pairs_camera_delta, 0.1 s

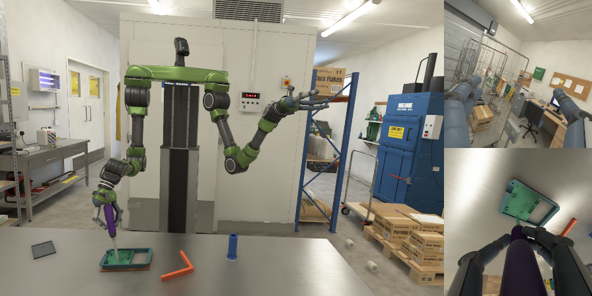R -455 312 977, 24 97 -6, 74 -14 66, 18, tips 0 -18 145, 12 15 146, -12 19 146. L 368 -186 900, 80 -8 -59, -60 -16 -79, 118, tips 0 68 145, 12 -67 146, -12 -67 147. Base. Camera 1433, 6 -98 -17

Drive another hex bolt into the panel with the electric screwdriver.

R: position x=+0 y=+7 z=+2 grip=-15 thumb thumb_x=+0 thumb_y=+27 thumb_z=-13 index index_x=+0 index_y=-16 index_z=-7 middle middle_x=+0 middle_y=-30 middle_z=-15 | L: position x=+0 y=+0 z=+0 grip=-1 thumb thumb_x=+0 thumb_y=+0 thumb_z=+0 index index_x=+0 index_y=+1 index_z=+0 middle middle_x=+0 middle_y=+1 middle_z=+0 | base forward=+0 left=+0 turn_left=+0.0
